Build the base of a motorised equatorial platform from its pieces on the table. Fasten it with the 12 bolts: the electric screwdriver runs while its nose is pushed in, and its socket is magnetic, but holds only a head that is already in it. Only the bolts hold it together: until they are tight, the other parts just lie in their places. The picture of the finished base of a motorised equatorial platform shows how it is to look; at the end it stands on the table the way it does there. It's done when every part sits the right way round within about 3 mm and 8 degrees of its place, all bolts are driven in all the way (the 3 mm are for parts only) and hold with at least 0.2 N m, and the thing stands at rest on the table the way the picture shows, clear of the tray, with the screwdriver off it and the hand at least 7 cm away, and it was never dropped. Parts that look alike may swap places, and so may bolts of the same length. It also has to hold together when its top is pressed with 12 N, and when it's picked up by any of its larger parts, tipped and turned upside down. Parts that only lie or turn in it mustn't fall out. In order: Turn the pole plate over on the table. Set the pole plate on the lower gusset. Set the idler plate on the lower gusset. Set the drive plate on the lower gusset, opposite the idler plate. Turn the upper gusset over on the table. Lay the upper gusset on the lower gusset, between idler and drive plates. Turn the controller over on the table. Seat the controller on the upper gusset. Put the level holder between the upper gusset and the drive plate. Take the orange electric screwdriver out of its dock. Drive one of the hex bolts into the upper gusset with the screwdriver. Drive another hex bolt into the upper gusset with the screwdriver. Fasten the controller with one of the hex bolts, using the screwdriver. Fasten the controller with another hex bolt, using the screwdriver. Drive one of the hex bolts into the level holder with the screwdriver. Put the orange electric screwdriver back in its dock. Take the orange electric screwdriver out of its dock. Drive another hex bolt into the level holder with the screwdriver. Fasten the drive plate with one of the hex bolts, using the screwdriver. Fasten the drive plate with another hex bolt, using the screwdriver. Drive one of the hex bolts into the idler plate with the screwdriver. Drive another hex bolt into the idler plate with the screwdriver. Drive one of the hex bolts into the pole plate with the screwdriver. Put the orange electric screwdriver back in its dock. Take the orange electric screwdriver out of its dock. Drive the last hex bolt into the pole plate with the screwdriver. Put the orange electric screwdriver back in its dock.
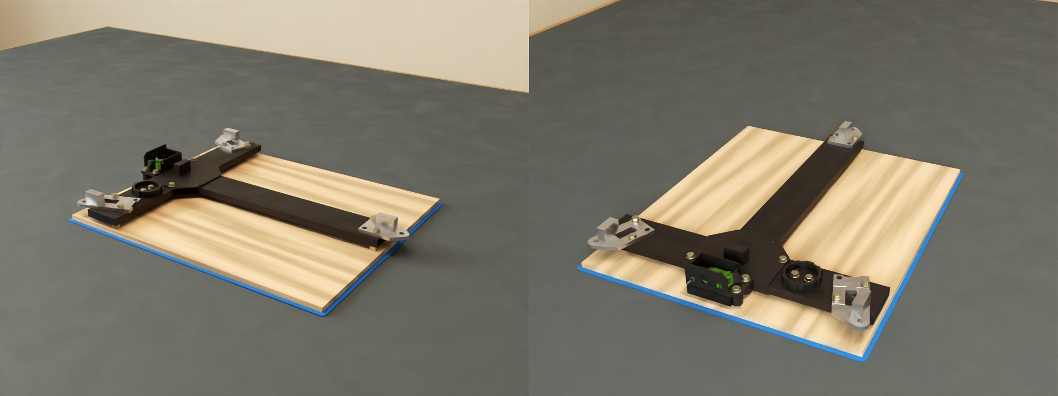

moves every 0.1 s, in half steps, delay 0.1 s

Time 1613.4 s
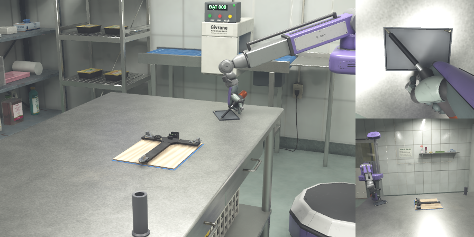C516 R582654813573551454456586526000t534565602i519531574m506528574r492526570l479527570e584597835

R499502498
hold
R500498500
R499498498
R498498496
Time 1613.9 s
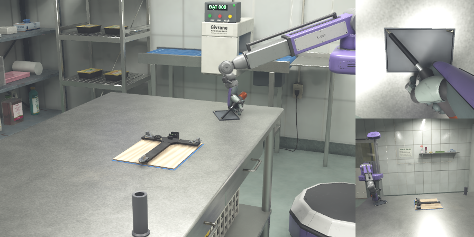C516 R582655812572551453456586526000t534565602i519531574m506529574r492526570l479527570e584598834

R498496496498502496500
R500492496493504490500
R502492495489506485500
R501490493488508484500t497503499
R499488494487508482500m499499499
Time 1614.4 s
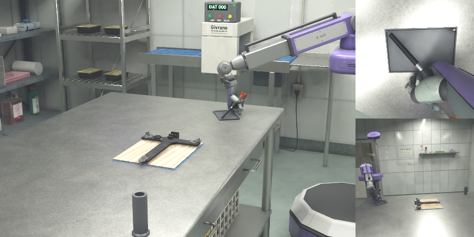C516 R582654811573544448462590523000t534565602i519531574m506529574r492526570l479527570e582599836

R500490496487506482500
R500490496487506482500
R499488494487506482500m500500499
R499490494487506482500i502499495
R498490496485506483500
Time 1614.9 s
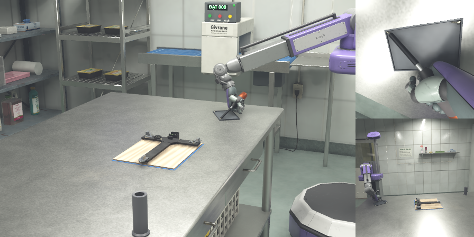C516 R582651809574526437479597514000t534565602i519531574m505528574r492526570l479527570e577603841

R498490496485504483500m501500499l504500483
R498490496487504482500
R496490497491504486500
R499490498
R500492500t498504498l504501483
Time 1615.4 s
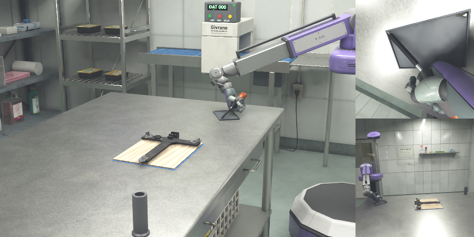C516 R581649808572507431493600503000t534565602i519531574m506529574r492526570l479527569e573609845

R501492502
R502494504m500501500
R505494506t499501499l503500483
R506496508
R509496509
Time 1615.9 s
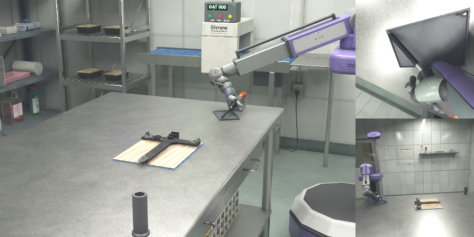C516 R582648808572506431495600503000t535565602i519532574m506529574r492526570l480527569e574608845

hold
Rt497501500i501499495
R503496501m500500499
Rt497502499
Rt497502499
R501496502
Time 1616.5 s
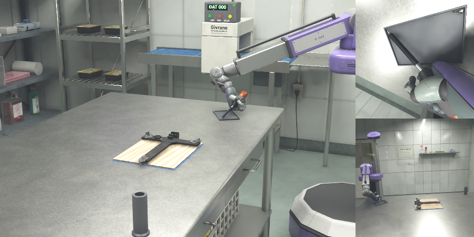C516 R583647809572506431495600503000t535565602i519532573m506529574r492526570l479527569e574608846

Rm499499499l503500484
Rt496502499
hold
Ri501499495
Rt497503499
Rm501500500
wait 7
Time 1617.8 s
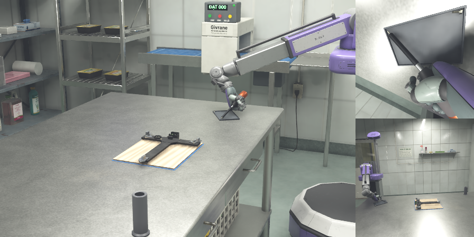C516 R582647809572506431495600503000t534565602i519532573m506528574r492526570l479527569e574608846

Rm500501499
hold
hold
Rt498503499
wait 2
Ri501498495l504501483
Rt498503498
Rm499500500
hold
Rm500499500
hold
Rl503500484
Rt499503498
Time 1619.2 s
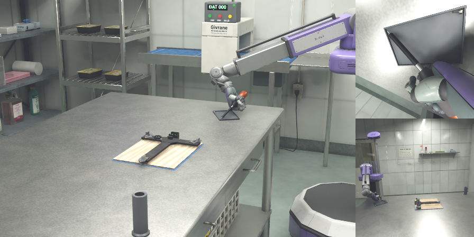C516 R582647809572506431495600503000t536565601i519531573m505528574r492526570l479527569e574608846

hold
hold
hold
Ri501499496
Rm500501499
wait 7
Rm500500499
hold
hold
hold
Rm500499500
Rt499502499
hold
Ri502499496
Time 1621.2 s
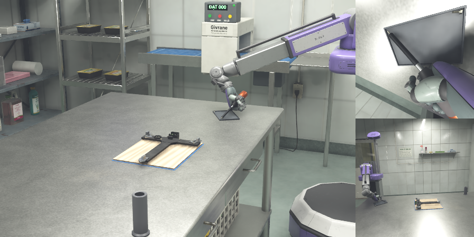C516 R582647809572506431495600503000t536565601i519531574m505528574r492526570l480527569e574608846

hold
R503494501
R503484501
R503470501i501499496
R501454502m500501499
R501446502
R503448501
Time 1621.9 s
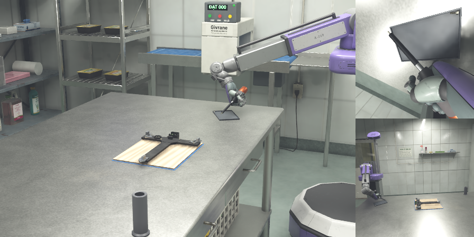C516 R582640809572506431494600503000t536565601i520531574m505529574r492526570l480527570e575603846

R503458501i500499496
R503474501
hold
hold
hold
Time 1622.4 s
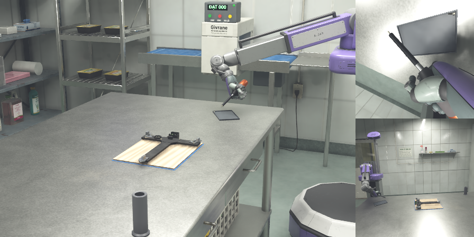C516 R582633809572506431494600503000t536565601i519531574m505529574r492526570l480527570e575596846

hold
hold
B500502500
B500507500
B500515500
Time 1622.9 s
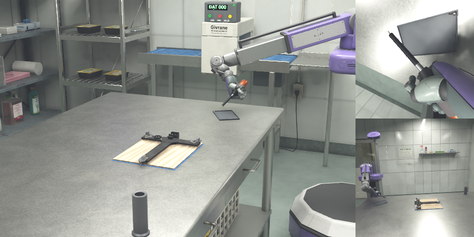C516 R582633809572506431494600503000t536565601i519531574m505529574r492526570l480527570e575596846

B500523500
Rm501499500 B500530500
B500537500
B500544500
B500550500
